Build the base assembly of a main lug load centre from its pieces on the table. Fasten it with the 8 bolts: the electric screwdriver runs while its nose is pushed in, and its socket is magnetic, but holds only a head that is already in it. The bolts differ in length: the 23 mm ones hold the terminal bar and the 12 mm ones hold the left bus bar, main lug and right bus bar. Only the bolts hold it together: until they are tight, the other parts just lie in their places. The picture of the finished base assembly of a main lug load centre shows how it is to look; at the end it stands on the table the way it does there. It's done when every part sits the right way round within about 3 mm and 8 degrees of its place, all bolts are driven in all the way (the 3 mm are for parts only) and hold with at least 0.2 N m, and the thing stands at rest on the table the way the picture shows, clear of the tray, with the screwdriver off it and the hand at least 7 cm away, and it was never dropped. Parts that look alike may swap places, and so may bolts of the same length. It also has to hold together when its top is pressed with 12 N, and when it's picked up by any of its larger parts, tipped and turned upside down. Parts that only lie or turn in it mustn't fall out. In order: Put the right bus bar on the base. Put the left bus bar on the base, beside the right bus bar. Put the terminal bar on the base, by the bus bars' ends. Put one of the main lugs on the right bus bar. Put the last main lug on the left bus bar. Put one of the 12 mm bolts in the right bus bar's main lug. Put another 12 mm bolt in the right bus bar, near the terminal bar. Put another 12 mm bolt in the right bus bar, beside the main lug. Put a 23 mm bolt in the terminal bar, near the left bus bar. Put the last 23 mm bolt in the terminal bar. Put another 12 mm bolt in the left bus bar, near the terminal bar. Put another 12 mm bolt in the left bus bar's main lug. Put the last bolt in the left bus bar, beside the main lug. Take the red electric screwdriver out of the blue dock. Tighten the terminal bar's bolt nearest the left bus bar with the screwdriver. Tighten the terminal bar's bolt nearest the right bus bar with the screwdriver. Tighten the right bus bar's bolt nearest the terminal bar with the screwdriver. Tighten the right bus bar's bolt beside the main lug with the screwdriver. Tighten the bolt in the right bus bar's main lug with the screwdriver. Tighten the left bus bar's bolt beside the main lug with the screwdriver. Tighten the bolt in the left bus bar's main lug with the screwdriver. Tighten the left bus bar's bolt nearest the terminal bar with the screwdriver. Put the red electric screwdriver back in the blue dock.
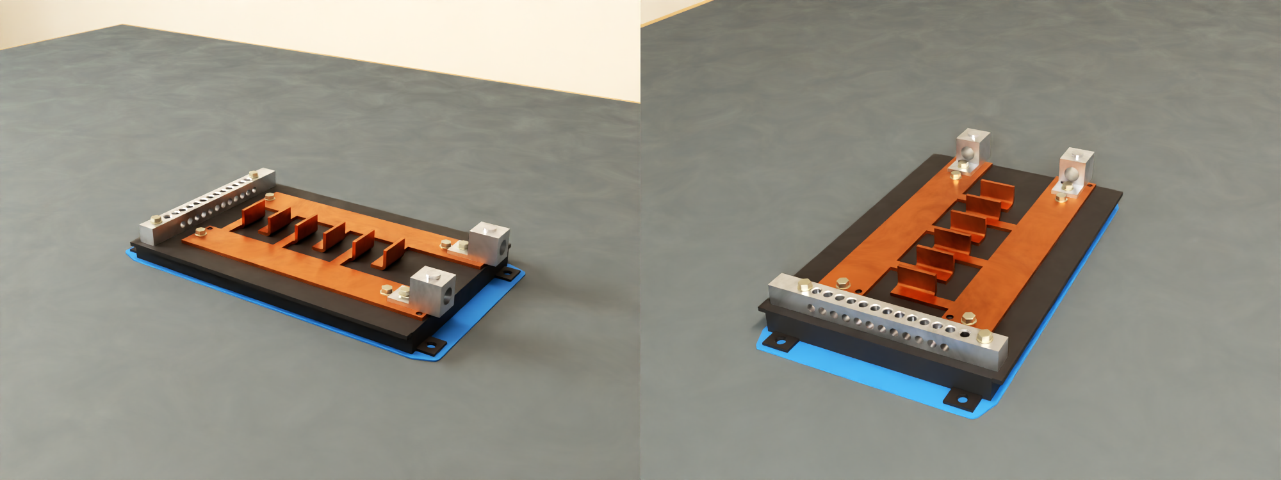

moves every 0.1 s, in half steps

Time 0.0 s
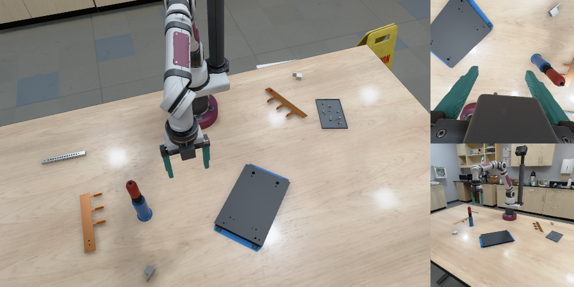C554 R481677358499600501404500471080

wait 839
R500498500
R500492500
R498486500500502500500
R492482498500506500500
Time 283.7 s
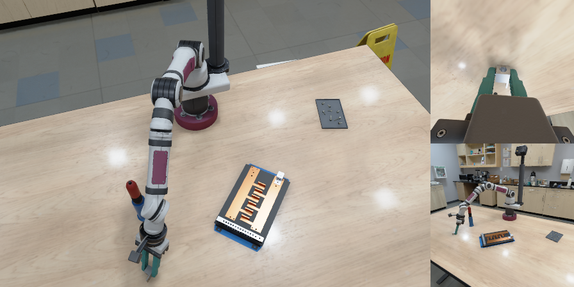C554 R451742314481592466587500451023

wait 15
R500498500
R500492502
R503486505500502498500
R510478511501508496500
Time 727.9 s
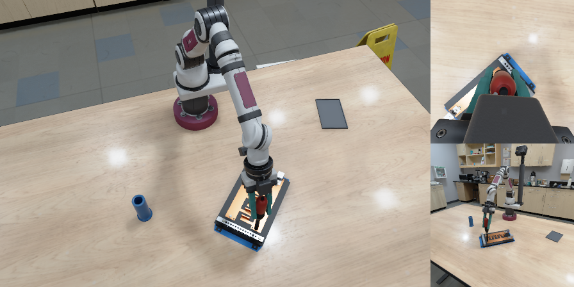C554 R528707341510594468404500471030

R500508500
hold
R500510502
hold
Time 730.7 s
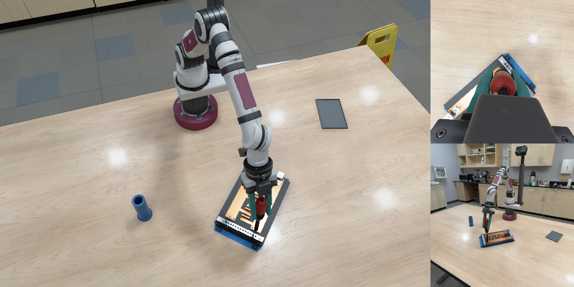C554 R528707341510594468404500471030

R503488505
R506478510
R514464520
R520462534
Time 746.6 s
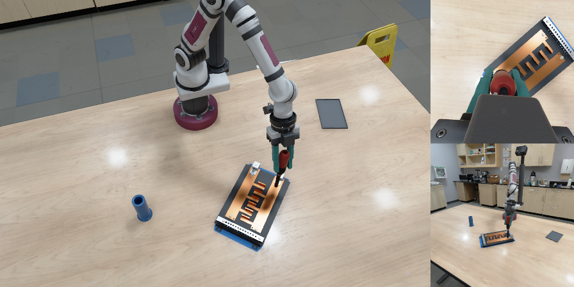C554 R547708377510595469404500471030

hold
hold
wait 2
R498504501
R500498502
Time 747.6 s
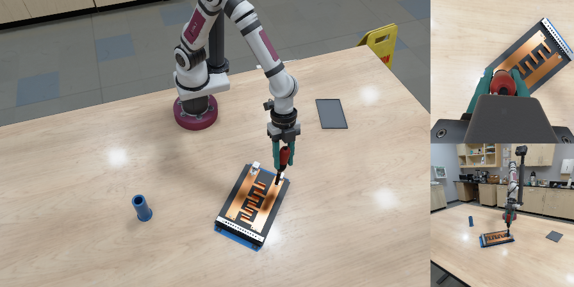C554 R547704378510594469404500471030

R506472510
R506482510
R504492507
R503500505
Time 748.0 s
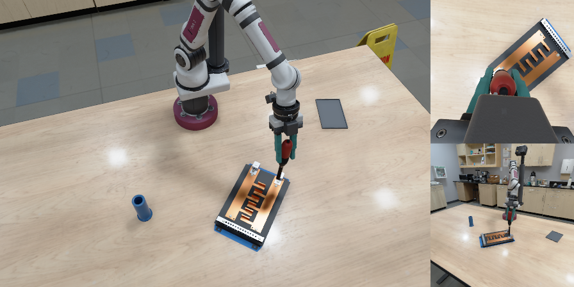C554 R548699380510594469404500471030

R501504502
hold
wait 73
R500500500
R500504500
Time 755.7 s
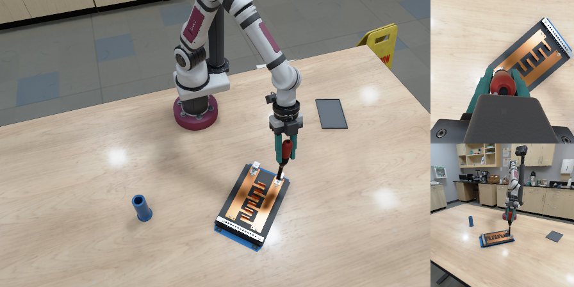C554 R548700380510594469404500471030

R500506500
R500508500
R500508502
R500506502
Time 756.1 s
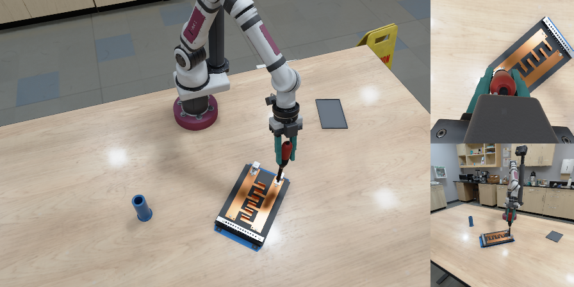C554 R548702380510594469404500471030

R502506500
R502506500
R500504500
R500504500
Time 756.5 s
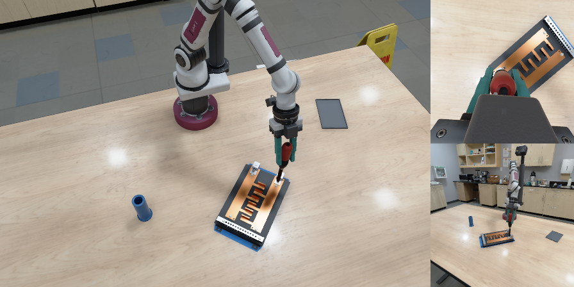C554 R549703380510594469404500471030

R500504498
hold
R500502500
R500504500
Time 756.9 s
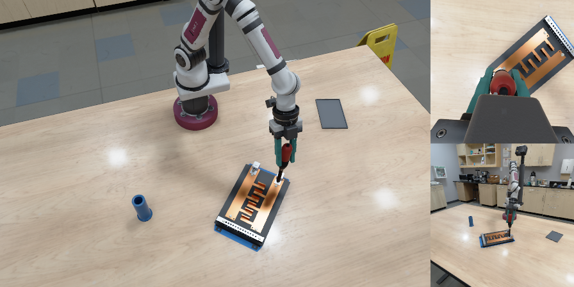C554 R549704380510594469404500471030

R500504500
R500506500
R500504500
R500504502
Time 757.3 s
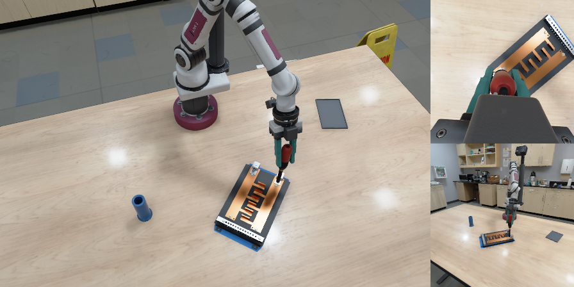C554 R549705380509595469404500471030

R500506502
R500508500
R500510500
R500510502
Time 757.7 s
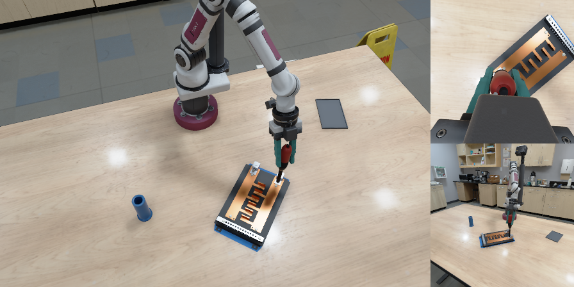C554 R549706380510594469404500471030

hold
R498508500
hold
R500508500
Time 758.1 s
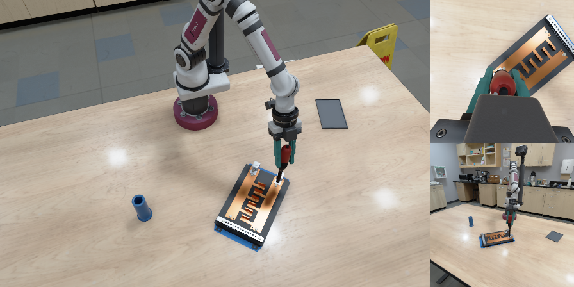C554 R549706380510594469404500471030

R500508500
R500508500
R500508500
hold
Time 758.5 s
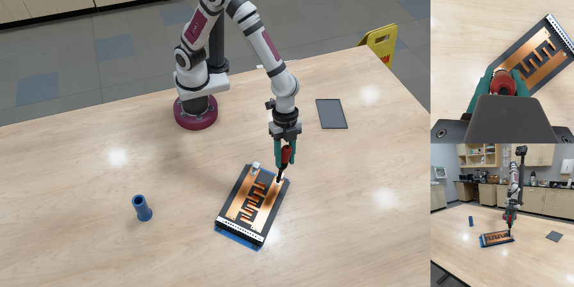C554 R549706380510594469404500471030

R500510502
hold
hold
hold
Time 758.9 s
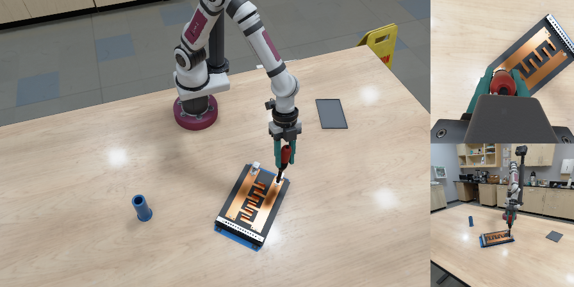C554 R549707380510594468404500471030

R500508500
R502508500
hold
R500508500
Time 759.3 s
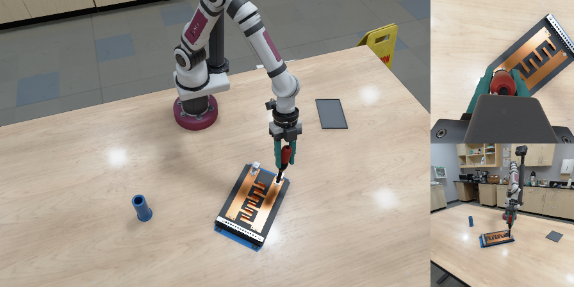C554 R549707380509594468404499471030

hold
hold
hold
hold
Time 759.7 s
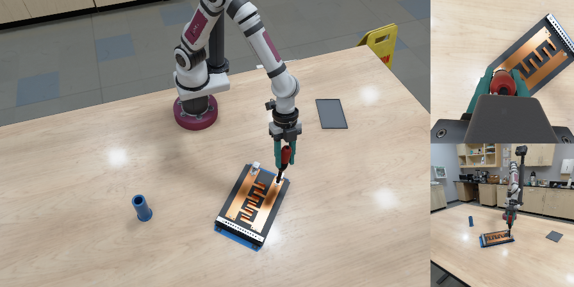C554 R549707380509594469404500471030

hold
hold
hold
hold
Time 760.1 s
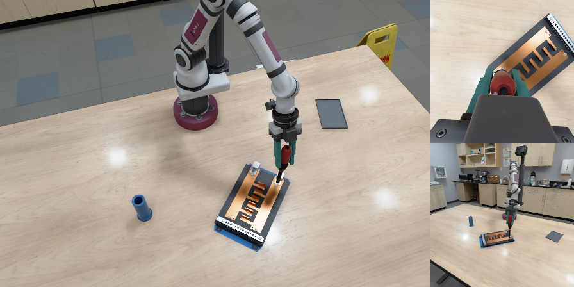C554 R549707380509594469404500471030

hold
hold
hold
hold
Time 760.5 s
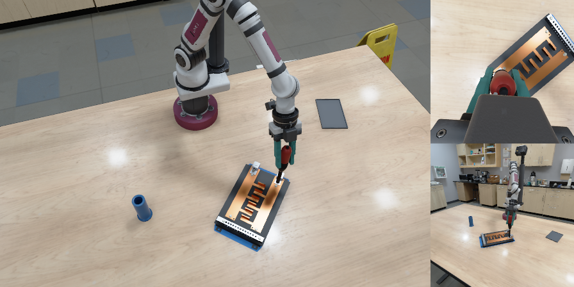C554 R549707380509594469404500471030

hold
R502500500
R502494500
R500484502
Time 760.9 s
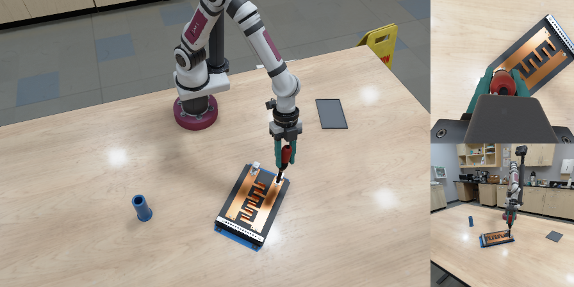C554 R549706380509594469404499471030

R496470501
R484460506
R468462511
R450474516
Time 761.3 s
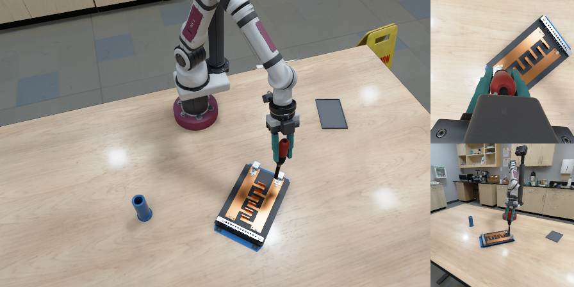C554 R545699382510594469404501471030

R437492521
R434506523
R441512522
R455512515
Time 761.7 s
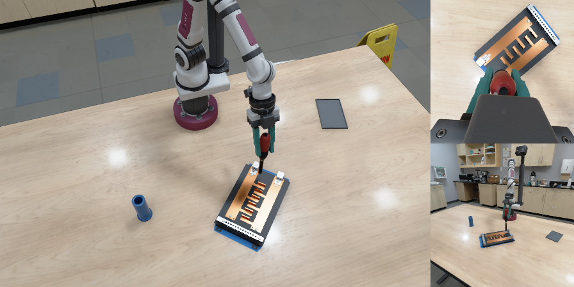C554 R532699386510594468404501471030

R471510509
R486504505
hold
hold
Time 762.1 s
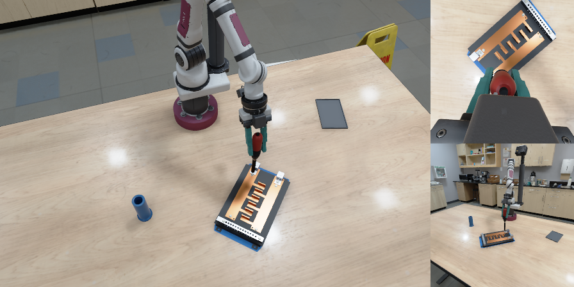C554 R528701387510595469404500471030

R500500500
hold
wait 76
R500502500
R498506500
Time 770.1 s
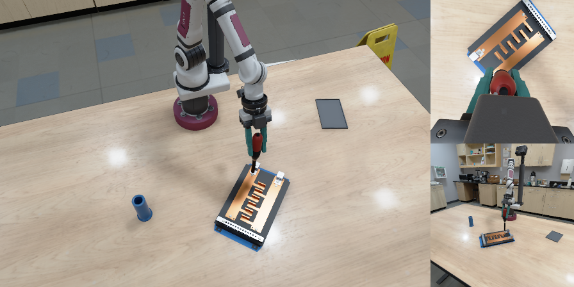C554 R528701387510595469404500471030

R498508500
R498506500
R498506500
R498506500
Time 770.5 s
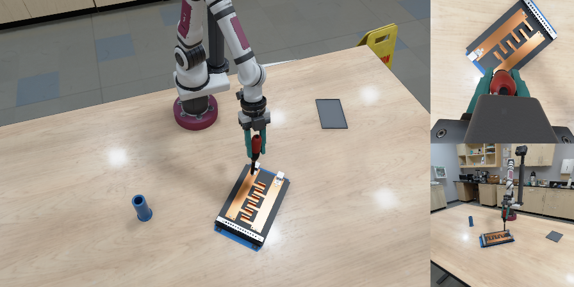C554 R528703387510595469404500471030

R500506500
R500506500
R500504500
R500504500
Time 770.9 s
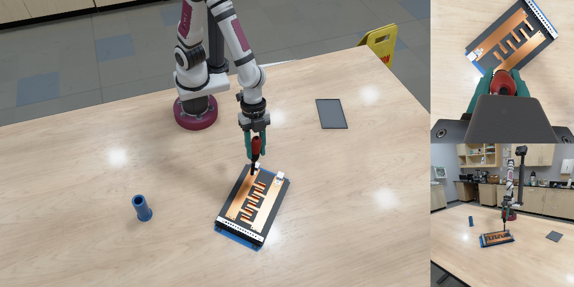C554 R528705387510594469404500471030

R500504500
R500504502
R500506502
R500506500
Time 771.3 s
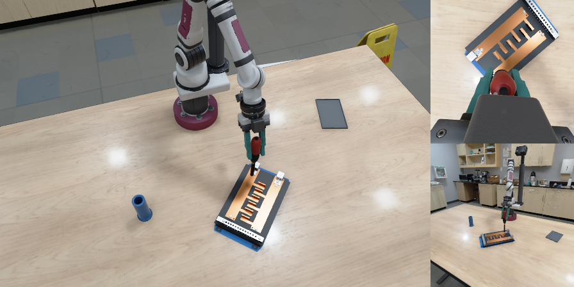C554 R528705387510594468404500471030

R500506498
R500504500
R500506500
R500506500
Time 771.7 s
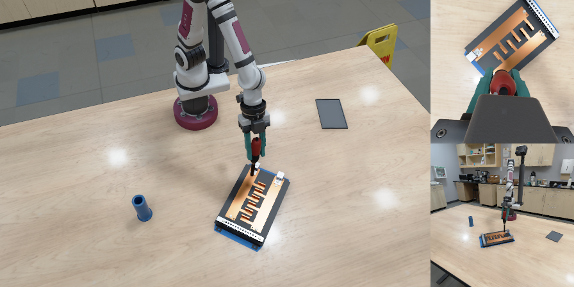C554 R528706387510594469404500471030

R500506500
R500506500
R500508500
R500508500
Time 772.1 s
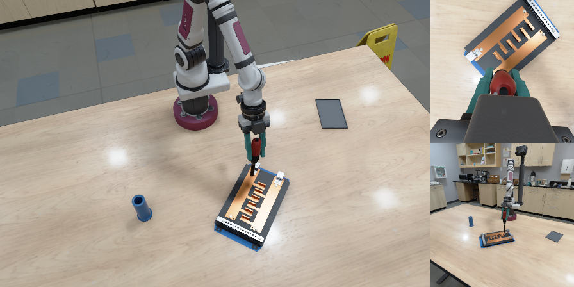C554 R528707387509595469404500471030

R498508500
R498508500
R498508500
R500508500
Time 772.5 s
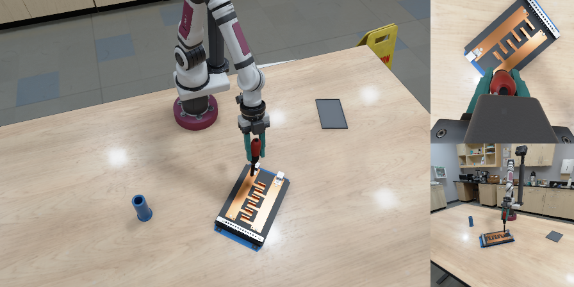C554 R528707387510594469404500471030

hold
R500508500
hold
hold
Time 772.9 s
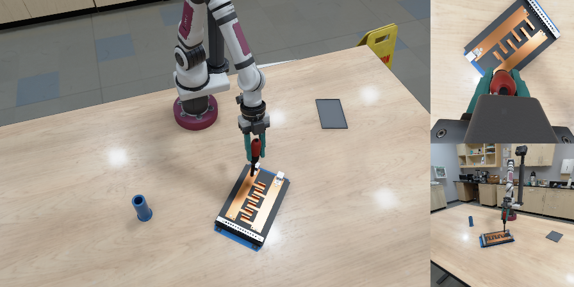C554 R528707387510594469404500471030

hold
R500508500
hold
R500508500
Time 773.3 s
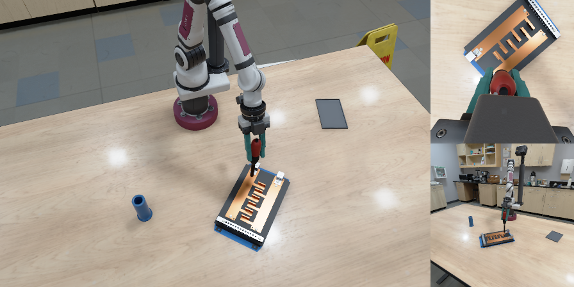C554 R528707387510594469404500471030

hold
hold
hold
hold
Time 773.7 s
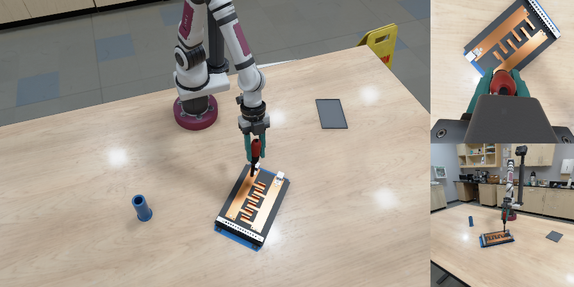C554 R528708387510594469404500471030

hold
hold
hold
hold
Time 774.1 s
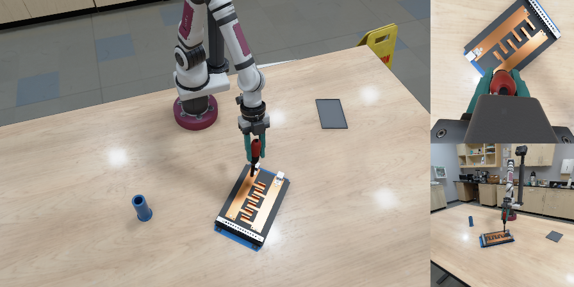C554 R528708387510594469404500471030

hold
hold
hold
hold
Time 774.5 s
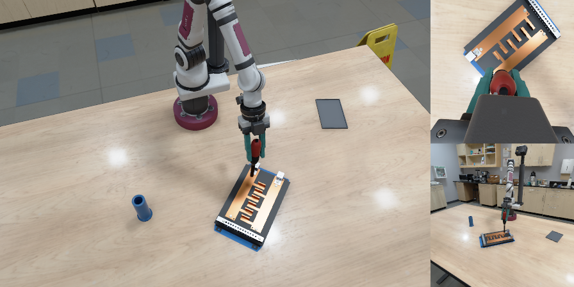C554 R528708387510594469404500471030

hold
hold
hold
hold
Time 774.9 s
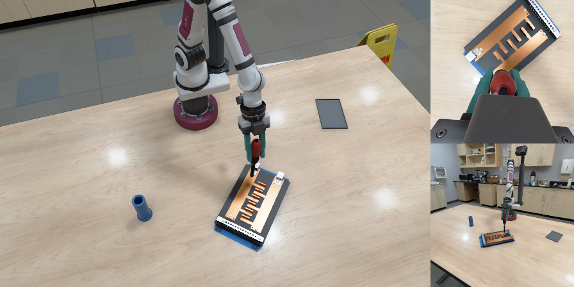C554 R528708387510594469404500471030

hold
hold
hold
hold
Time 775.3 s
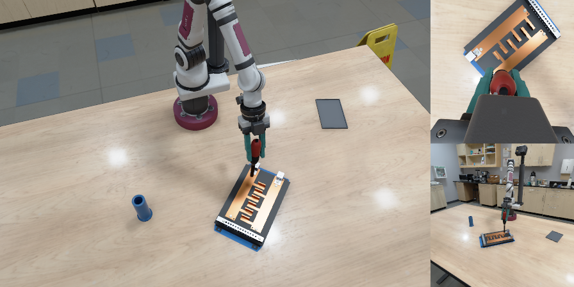C554 R528708387510594469404500471030

hold
hold
hold
hold
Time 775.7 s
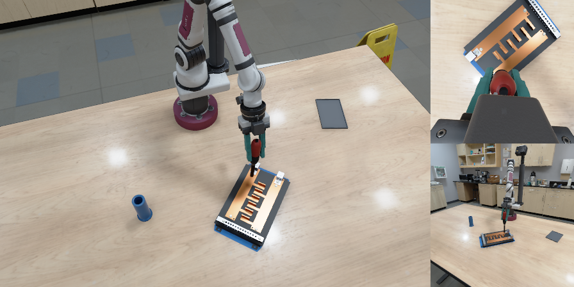C554 R528708387510594469404500471030

hold
hold
hold
hold
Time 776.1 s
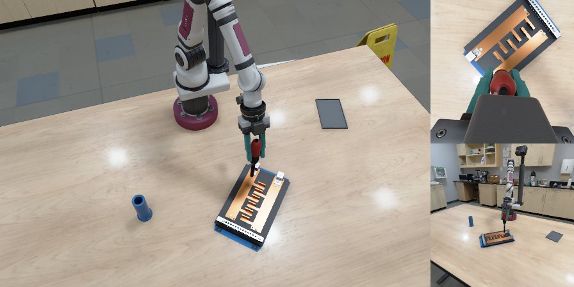C554 R528708387510594469404500471030

hold
hold
hold
hold
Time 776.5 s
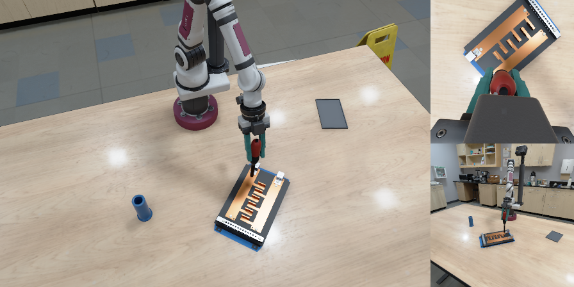C554 R528708387510594469404500471030

hold
hold
hold
hold
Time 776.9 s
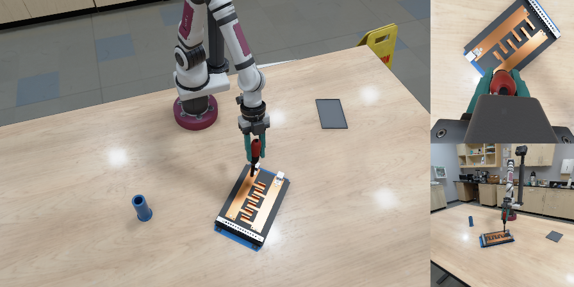C554 R528708387510594469404500471030

hold
hold
hold
hold
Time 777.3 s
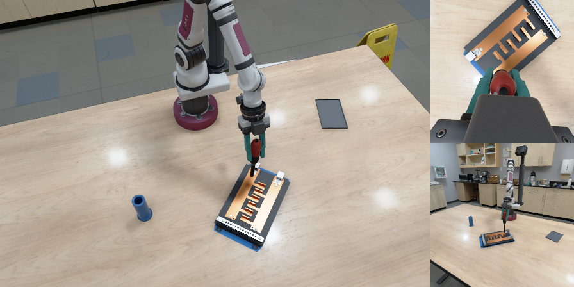C554 R528708387510594469404500471030

hold
hold
hold
hold
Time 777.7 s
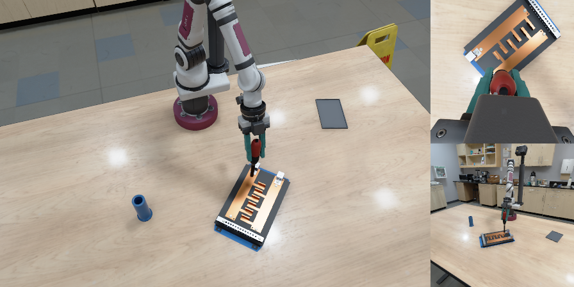C554 R528708387510594469404500471030

hold
hold
hold
hold
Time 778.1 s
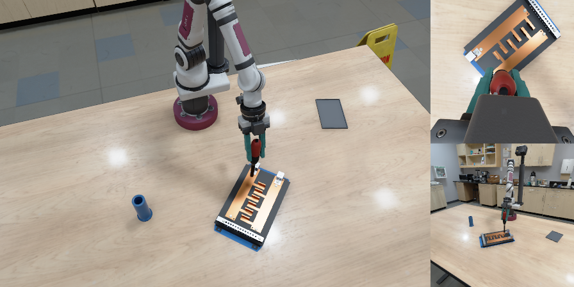C554 R528708387510594469404500471030

hold
hold
hold
hold
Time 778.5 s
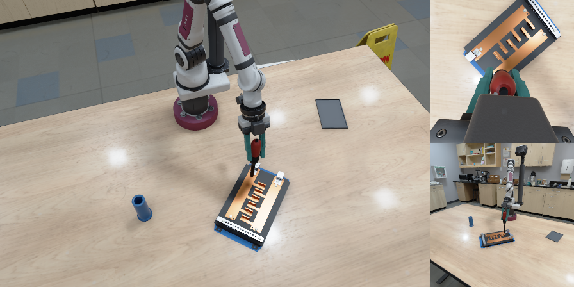C554 R528708387510594469404500471030

hold
hold
hold
hold
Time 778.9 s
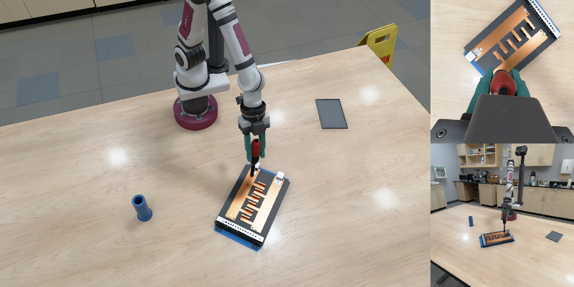C554 R528708387510594469404500471030

hold
hold
hold
hold
